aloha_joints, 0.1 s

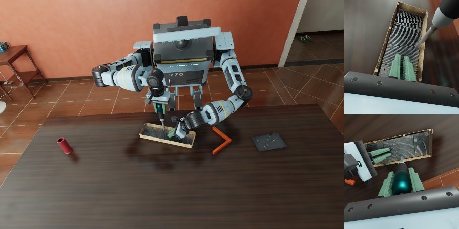R joints 135 37 -88 112 -79 95 91, 463 -141 168, 1 0 -100, -27 -96 0, 34. L joints 103 14 -79 80 -77 60 -51, 513 -100 28, -19 -69 -70, -96 27 0, 8. Torso joints 311. Base. Camera 1240 -22 887, -72 -5 -69, 0 100 -8
[1.793, 0.249, -1.378, 1.395, -1.340, 1.042, -0.894, 0.07, 2.354, 0.650, -1.531, 1.959, -1.373, 1.661, 1.596, 0.31, 0.311, 0.000, 0.000, 0.000]

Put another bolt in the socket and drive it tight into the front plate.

[1.791, 0.245, -1.384, 1.390, -1.344, 1.043, -0.896, 0.08, 2.345, 0.651, -1.535, 1.957, -1.379, 1.651, 1.592, 0.18, 0.311, 0.000, 0.000, 0.000]
